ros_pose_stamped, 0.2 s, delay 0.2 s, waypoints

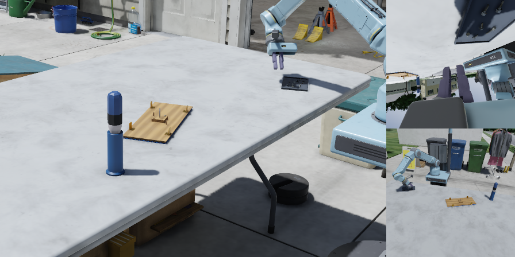R 565 -122 78, -45 48 -75, -73 -68 0, 11. Base. Camera -480 1796 680, 55 -75 -37, -79 -61 4
pose: {position: {x: 0.5655, y: -0.1216, z: 0.0779}, orientation: {x: -0.858, y: 0.373, z: 0.323, w: 0.141}}
gripper: {position: 0.0110}
base: {forward: 0.0000, left: 0.0000, turn_left: 0.000}

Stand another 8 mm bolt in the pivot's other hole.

pose: {position: {x: 0.5522, y: -0.2061, z: 0.0757}, orientation: {x: -0.779, y: 0.468, z: 0.357, w: 0.215}}
base: {forward: 0.0000, left: -0.0002, turn_left: 0.000}
